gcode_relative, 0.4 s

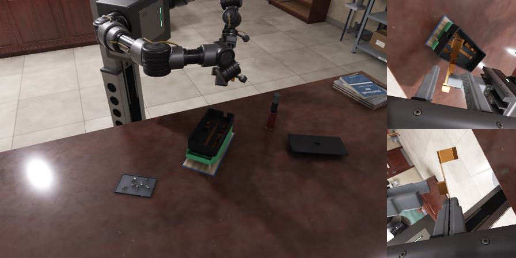R 526 -102 275, -44 72 -54, 13 -55 -83, 0. L 542 -57 303, 12 -54 -83, 44 -72 54, 40. Base. Camera 916 -1203 922, -33 70 -64, 91 42 0

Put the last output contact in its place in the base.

T1 G91 G1 X0.0 Y0.0 Z0.0 A0.0 B0.0 C0.0 S0.0
T2 G91 G1 X1.8 Y-8.9 Z-13.0 A-0.4 B-0.2 C0.0 S21.8
